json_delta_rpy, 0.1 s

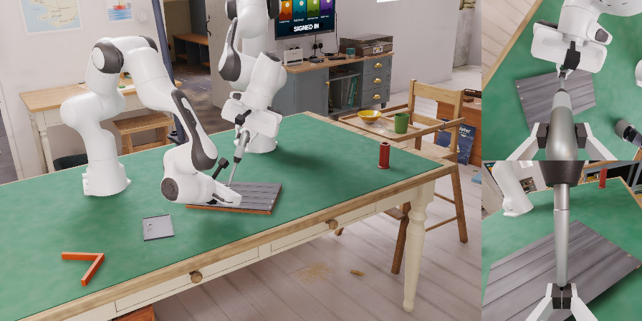R 503 -64 86, -36 85 -38, 93 30 -20, 1. L 515 14 259, -8 -37 -93, -81 -52 28, 30. Camera 1823 -744 797, -81 45 -38, 51 86 -5

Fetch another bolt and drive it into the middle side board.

{"right": {"position": {"x": 0.0, "y": 0.2, "z": 0.6}, "grip": 0.00}, "left": {"grip": 0.00}}
